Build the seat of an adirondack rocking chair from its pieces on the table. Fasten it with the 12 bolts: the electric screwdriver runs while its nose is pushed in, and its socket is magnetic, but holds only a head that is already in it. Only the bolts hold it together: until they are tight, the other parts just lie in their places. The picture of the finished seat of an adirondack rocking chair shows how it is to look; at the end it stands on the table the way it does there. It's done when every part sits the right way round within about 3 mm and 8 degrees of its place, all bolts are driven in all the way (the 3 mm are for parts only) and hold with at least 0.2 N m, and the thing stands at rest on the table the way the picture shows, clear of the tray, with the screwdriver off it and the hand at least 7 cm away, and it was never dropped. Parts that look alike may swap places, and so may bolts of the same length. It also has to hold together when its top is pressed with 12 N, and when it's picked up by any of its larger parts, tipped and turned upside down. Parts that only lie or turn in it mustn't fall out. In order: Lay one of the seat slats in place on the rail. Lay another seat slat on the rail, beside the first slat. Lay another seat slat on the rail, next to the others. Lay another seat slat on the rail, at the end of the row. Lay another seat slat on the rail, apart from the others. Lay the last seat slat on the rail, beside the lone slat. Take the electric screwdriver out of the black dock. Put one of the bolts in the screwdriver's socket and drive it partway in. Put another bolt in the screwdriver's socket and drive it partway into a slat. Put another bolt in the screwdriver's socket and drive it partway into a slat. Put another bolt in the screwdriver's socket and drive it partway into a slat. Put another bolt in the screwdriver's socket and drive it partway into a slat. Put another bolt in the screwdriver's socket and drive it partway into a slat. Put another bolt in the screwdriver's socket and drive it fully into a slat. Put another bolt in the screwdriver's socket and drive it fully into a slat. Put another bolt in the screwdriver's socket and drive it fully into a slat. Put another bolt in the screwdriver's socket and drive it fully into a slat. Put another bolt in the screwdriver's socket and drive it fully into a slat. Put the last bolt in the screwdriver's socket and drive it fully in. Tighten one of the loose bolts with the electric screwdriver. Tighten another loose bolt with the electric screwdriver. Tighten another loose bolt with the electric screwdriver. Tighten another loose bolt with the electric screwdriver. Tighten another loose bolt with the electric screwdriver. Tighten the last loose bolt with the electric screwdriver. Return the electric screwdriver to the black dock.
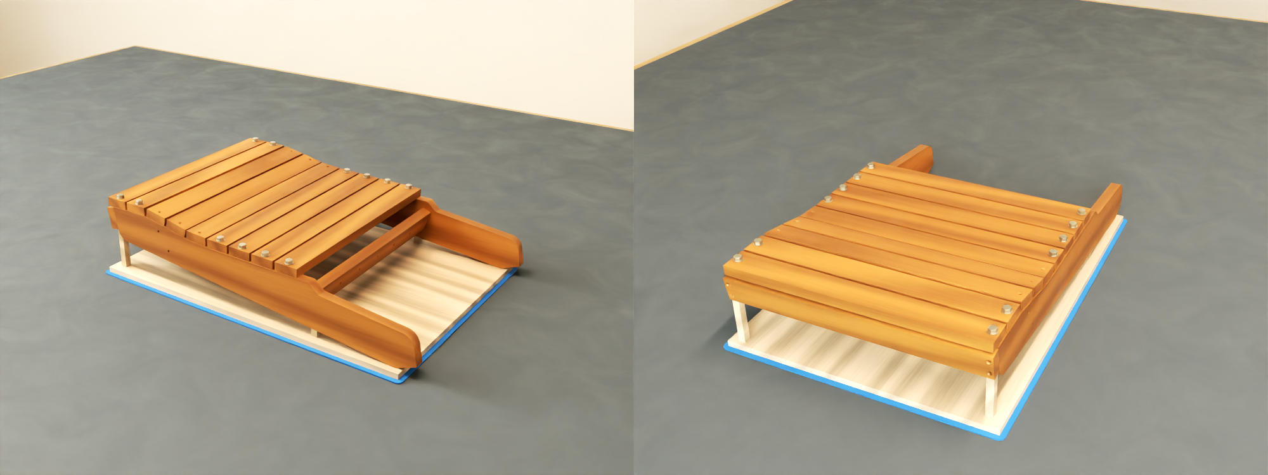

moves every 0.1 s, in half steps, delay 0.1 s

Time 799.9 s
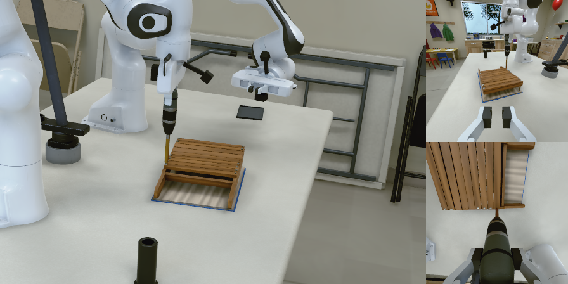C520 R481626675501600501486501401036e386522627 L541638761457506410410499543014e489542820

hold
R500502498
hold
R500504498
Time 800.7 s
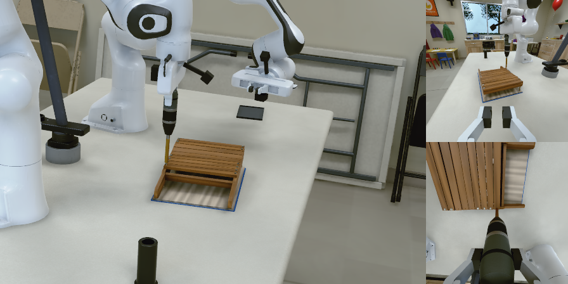C520 R482626675500600501486501401036e386522627 L541638761457506410410499543014e489542820

R500504502
R500506502
R500506502
hold
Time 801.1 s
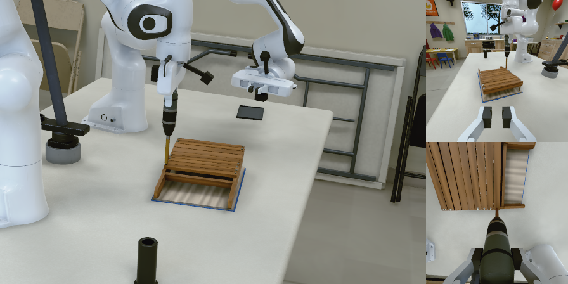C520 R482627676500600500486500401036e387522627 L541638761457506410410499543014e489542820

hold
R500504500
hold
hold
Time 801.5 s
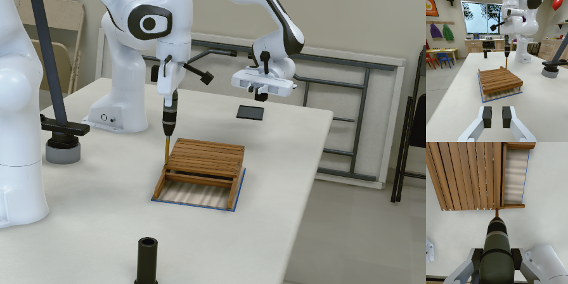C520 R482627676500600500486500401036e387522627 L541638761457506410410499543014e489542820

hold
hold
hold
hold
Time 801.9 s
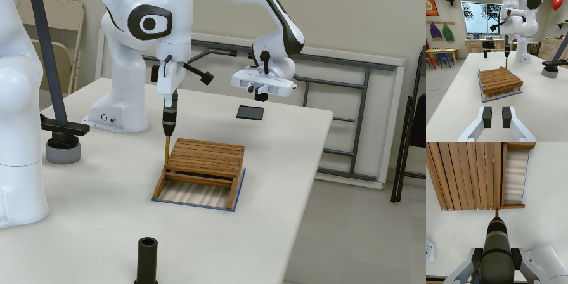C520 R482627676500600500486500401036e387522627 L541638761457506410410499543014e489542820

hold
R498506500
hold
hold
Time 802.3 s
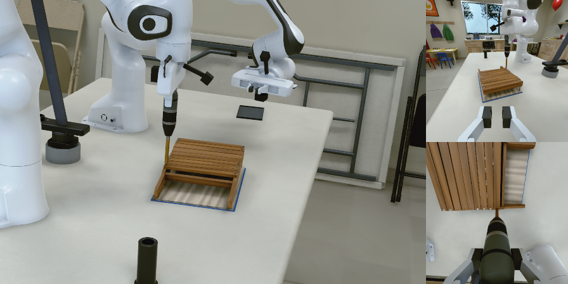C520 R482627676501600500486500401036e387522627 L541638761457506410410499543014e489542820

R500506500
hold
hold
hold
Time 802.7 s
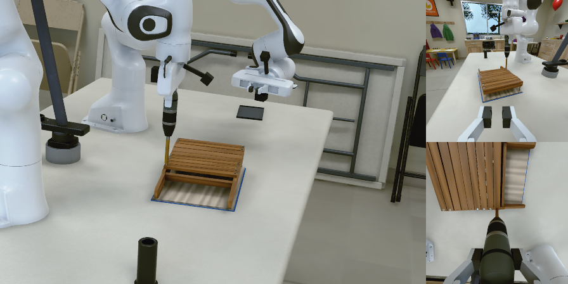C520 R482628676500600500486500401036e387522627 L541638761457506410410499543014e489542820

hold
hold
hold
hold
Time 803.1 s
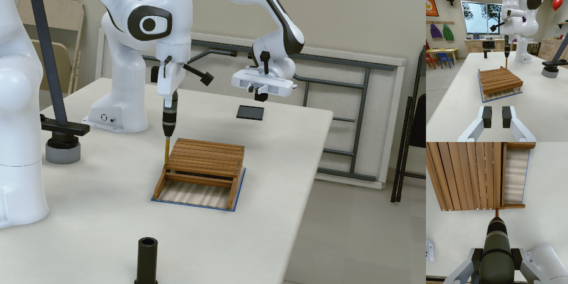C520 R482628676500600500486500401036e387522627 L541638761457506410410499543014e489542820

R498506500
hold
R500506500
hold
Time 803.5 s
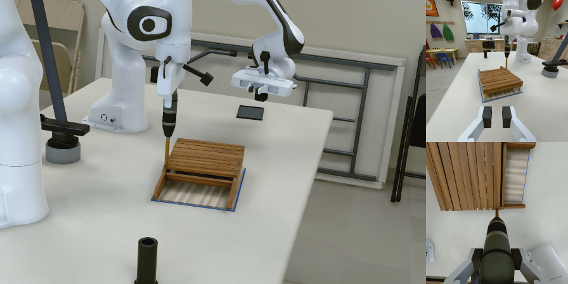C520 R481628676501600500486500401036e387522627 L541638761457506410410499543014e489542820

hold
hold
R500506500
hold
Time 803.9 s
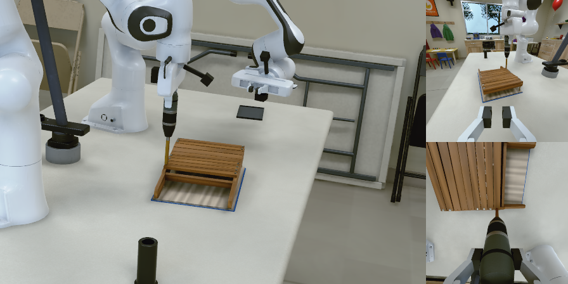C520 R482628676500600500486500401036e387522627 L541638761457506410410499543014e489542820

hold
hold
R500506500
hold
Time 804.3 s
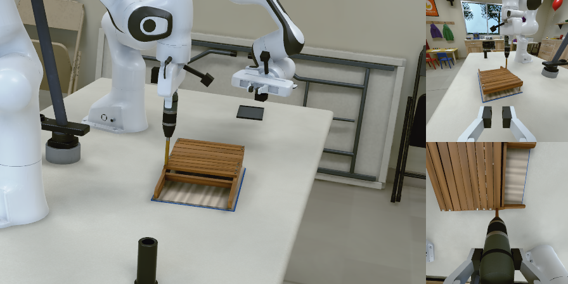C520 R482628676500600500486500401036e388522627 L541638761457506410410499543014e489542820

hold
R498506500
hold
hold
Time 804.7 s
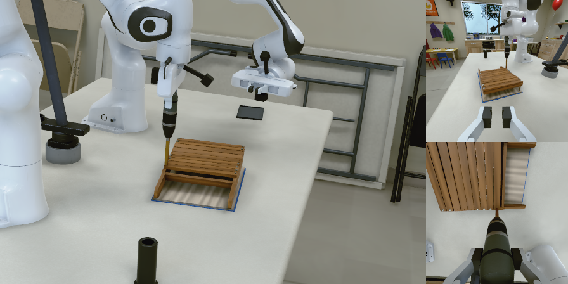C520 R482629676500600500486500401036e388522627 L541638761457506410410499543014e489542820

hold
R500506498
hold
hold
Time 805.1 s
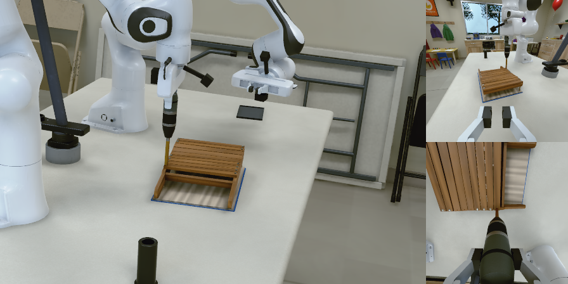C520 R482629675500600501487501401036e388522627 L541638761457506410410499543014e489542820

hold
hold
hold
hold
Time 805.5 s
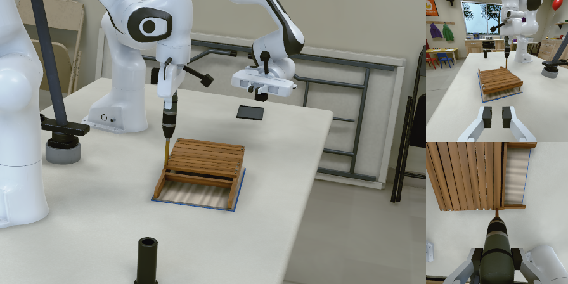C520 R482629675500600501487501401036e388522627 L541638761457506410410499543014e489542820

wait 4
R498502500
R498496500
hold
R500508500
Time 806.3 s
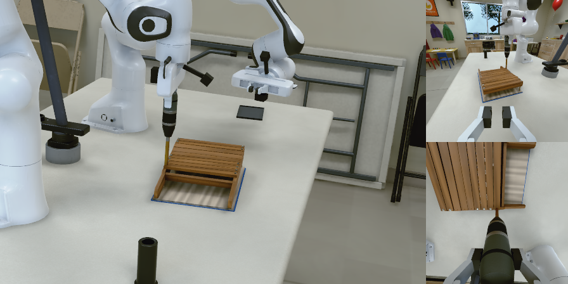C520 R481628675501600501486501401036e387522627 L541638761457506410410499543014e489542820

R500510500
hold
R500502500
R500496500
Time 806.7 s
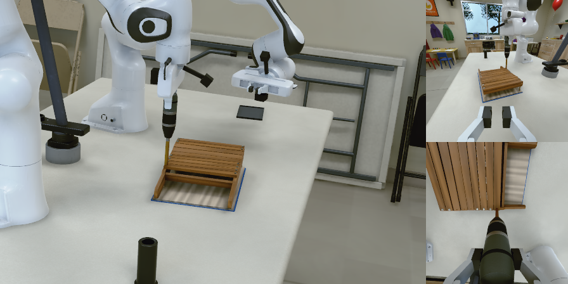C520 R481629675501600501487501401036e388522627 L541638761457506410410499543014e489542820

R500494500
hold
hold
hold
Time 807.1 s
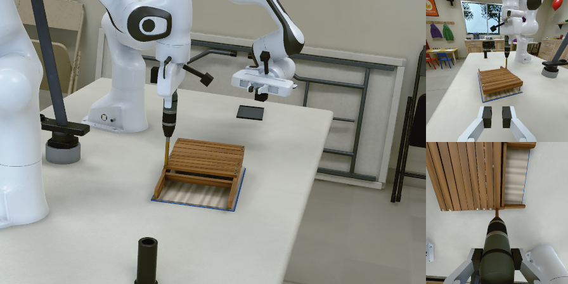C520 R481628675501600501486501401036e387522627 L541638761457506410410499543014e489542820

hold
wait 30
R500490500
R500480500
R500470500
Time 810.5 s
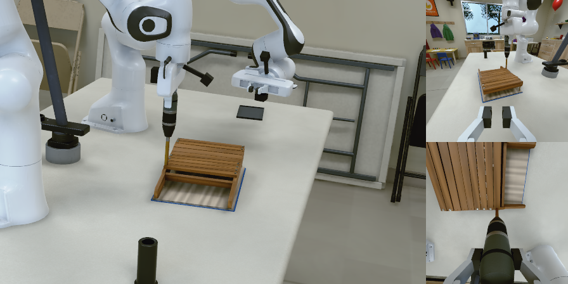C520 R481628675501600501486501401036e387522627 L541638761457506410410499543014e489542820

R502470500
R512474499
R524478499
R546486496
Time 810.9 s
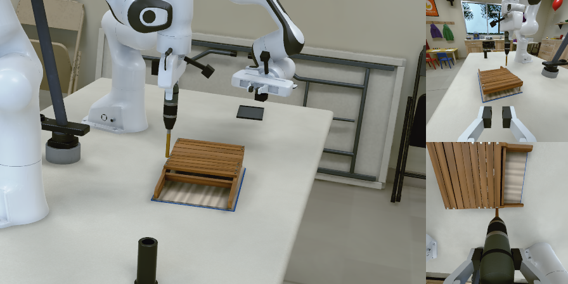C520 R482622675501600501487501401036e384522626 L541638761457506410410499543014e489542820

R568492492
R581498488
R586500490
R588500489
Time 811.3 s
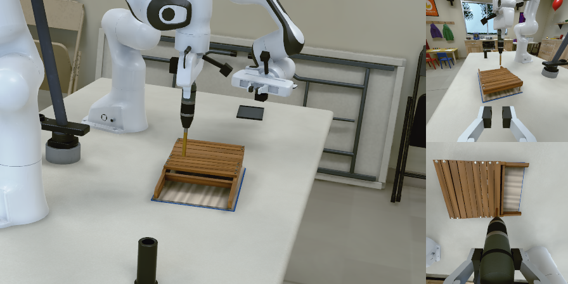C520 R496620674500600500487500401036e396521628 L541638761457506410410499543014e489542819

R587500487
R587498487
R588498489
R578500490
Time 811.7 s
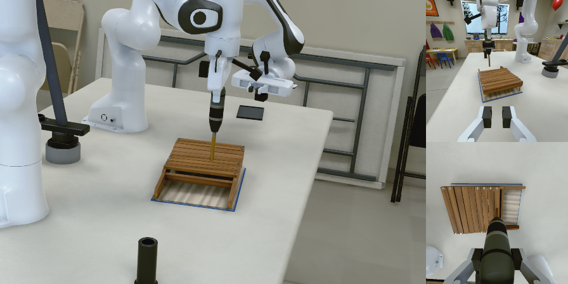C520 R515621671500600500487500401036e413523628 L541638761457507410410499543014e489542819

R562504493
R538510496
R516514499
R504512502
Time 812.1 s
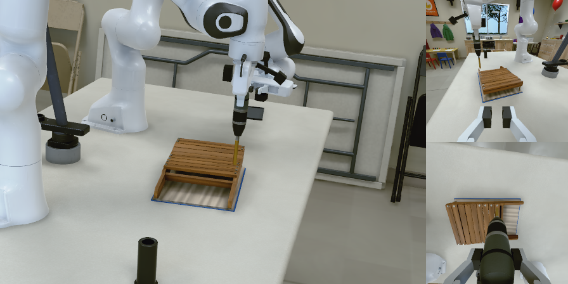C520 R528622669500600501486501401036e425526627 L541638761457506410410499543014e489542819

R500506502
R498502500
R498500500
hold
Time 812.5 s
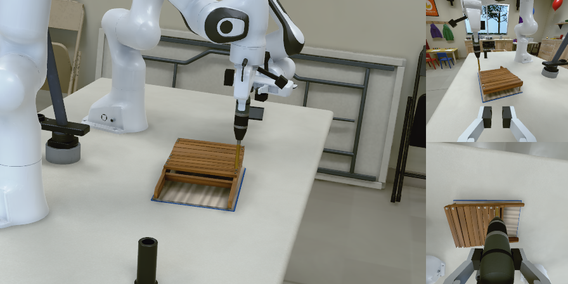C520 R529624669501600501486501401036e426527627 L541638761457506410410499543014e489542820

hold
R500498500
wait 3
R500500500
R500506498
R500510498
R500508500
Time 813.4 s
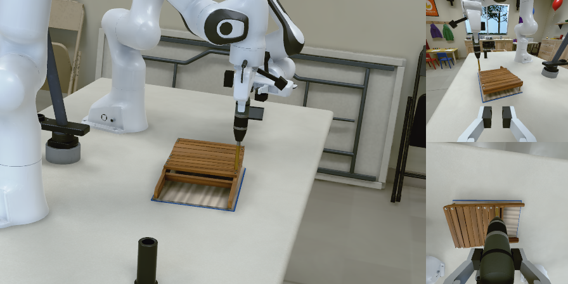C520 R529626669501600501486501401036e426527627 L541638761457506410410499543014e489542820

R500506500
R500504500
R500504500
R500502500
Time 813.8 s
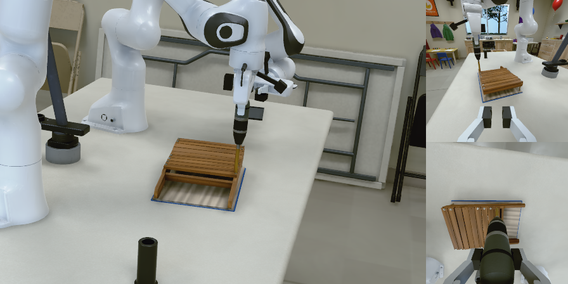C520 R529627669501600501486501401036e427527627 L541638761457506410410499543014e489542820

R500502500
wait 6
R500504500
R500508500
R500510500
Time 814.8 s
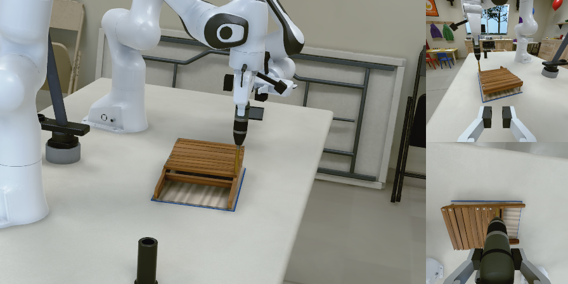C520 R529628669501600501486501401036e427528627 L541638761457506410410499543014e489542820

R500510500
R500510500
hold
hold
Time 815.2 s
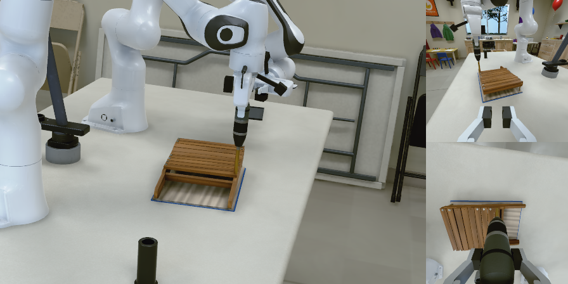C520 R529629669500600500487501401036e428528627 L541638761457506410410499543014e489542820

hold
R500502500
R500496500
R500496500
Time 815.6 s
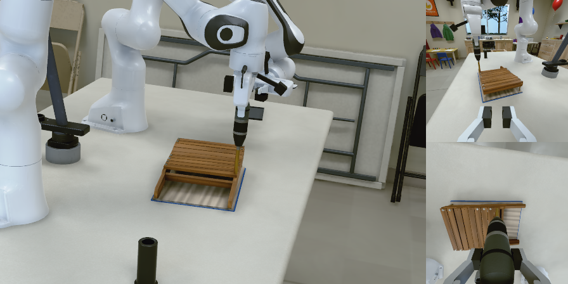C520 R529628669500600500487501401036e428528627 L541638761457506410410499543014e489542820

hold
hold
hold
hold
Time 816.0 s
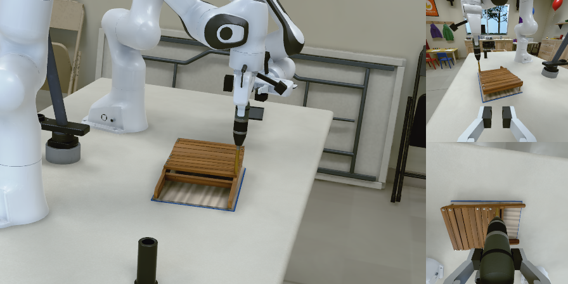C520 R529628669500600501486501401036e428528627 L541638761457506410410499543014e489542820

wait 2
R500494502
R498484502
R500476508
R503474518
R503486522
R503494524
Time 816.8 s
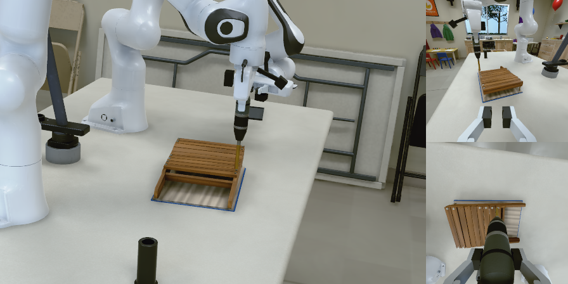C520 R529625671501600501486501401036e427527627 L541638761457506410410499543014e489542820

R503498520
R501498514
R500498506
hold
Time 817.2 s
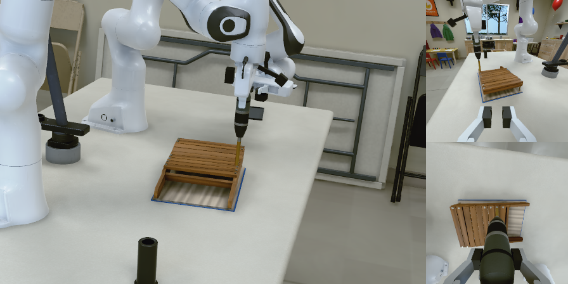C520 R529624675500600501486501401036e428528628 L541638761457506410410499544014e489542820

hold
hold
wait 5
R500502500
R502506498
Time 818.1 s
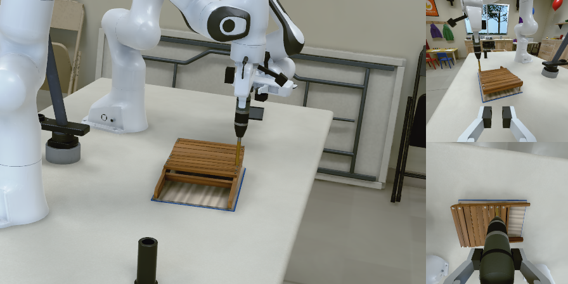C520 R529624675501600501486501401036e428528628 L541638761457506410410499543014e489542820

R500508498
R500506498
R500506498
R500506500
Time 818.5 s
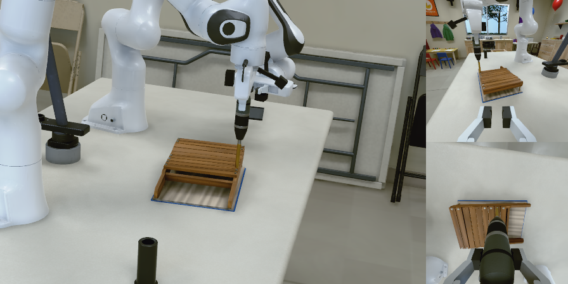C520 R529626675501600501486501401036e429528628 L541638761457506410410499543014e489542820

R500504500
R500504500
hold
hold
